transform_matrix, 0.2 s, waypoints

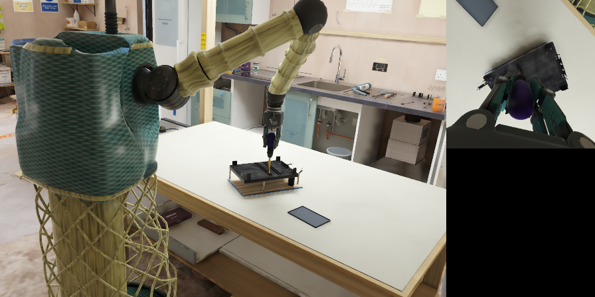R 560 -445 228, 1 1 -100, -7 100 1, 32. Base. Camera -1062 -978 800, 85 40 -34, 44 -90 4
matrix: -0.997 -0.074 0.006 0.560 -0.074 0.997 0.008 -0.445 -0.007 0.008 -1.000 0.228; gripper: 0.032
base: 0.000 0.000 0.000

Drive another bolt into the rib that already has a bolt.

matrix: -0.997 -0.073 0.007 0.560 -0.073 0.997 0.008 -0.445 -0.007 0.008 -1.000 0.228; gripper: 0.000
